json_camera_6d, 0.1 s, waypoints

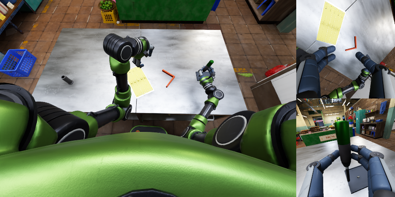R 450 -232 796, 27 -88 39, 96 27 -6, 23, tips 0 -21 145, 12 19 146, -12 19 146. L -16 -215 563, 15 1 99, 71 -69 -10, 50, tips 0 34 145, 12 -33 146, -12 -33 146. Base. Camera 1577, 0 -36 -93
{"right": {"position": [0.450, -0.232, 0.796], "rotation": [0.050, -0.386, -0.921, 0.962, 0.265, -0.059], "gripper": 0.023, "thumb": [0.000, -0.021, 0.145], "index": [0.012, 0.019, 0.146], "middle": [-0.012, 0.019, 0.146]}, "left": {"position": [-0.016, -0.215, 0.563], "rotation": [-0.684, -0.721, 0.112, 0.714, -0.693, -0.100], "gripper": 0.050, "thumb": [0.000, 0.034, 0.145], "index": [0.012, -0.033, 0.146], "middle": [-0.012, -0.033, 0.146]}, "base": [0.000, 0.000, 0.000]}

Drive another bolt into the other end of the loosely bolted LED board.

{"right": {"position": [0.485, -0.240, 0.809], "rotation": [0.018, -0.376, -0.926, 0.927, 0.354, -0.126], "gripper": 0.008, "thumb": [0.000, 0.000, 0.136], "index": [0.012, 0.001, 0.139], "middle": [-0.012, 0.003, 0.140]}, "left": {"position": [-0.017, -0.215, 0.563], "rotation": [-0.684, -0.721, 0.112, 0.714, -0.693, -0.100], "gripper": 0.050, "thumb": [0.000, 0.034, 0.145], "index": [0.012, -0.033, 0.146], "middle": [-0.012, -0.032, 0.147]}, "base": [0.000, 0.000, 0.000]}
